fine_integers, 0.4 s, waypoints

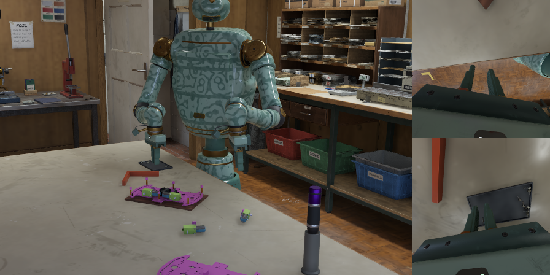R 375 -83 37, 0 1 -100, -46 -89 -1, 13. L 472 367 108, -6 6 -100, -79 -62 1, 28. Base. Camera 2063 1158 626, -84 -49 -23, -51 86 1
37484,-8289,3654,-30445,7462,-39,1300,47182,36735,10847,-27959,13650,1225,2823,0,0,0

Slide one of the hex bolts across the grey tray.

31553,-16792,4296,-31397,44,47,1300,47184,36741,10840,-27956,13649,1223,2824,0,-1,0
